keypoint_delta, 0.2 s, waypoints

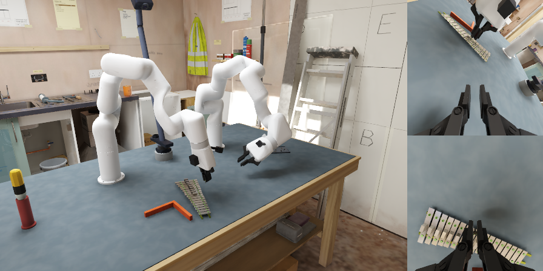R 1 532 1070, 16 98 13, 63 0 -78, 6. L 180 531 1219, -84 40 -36, -54 -60 60, 16. Camera 613, -1 31 95, 100 2 0

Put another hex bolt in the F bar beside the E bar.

R479515485500500497494500508 L514489533514524492511527520
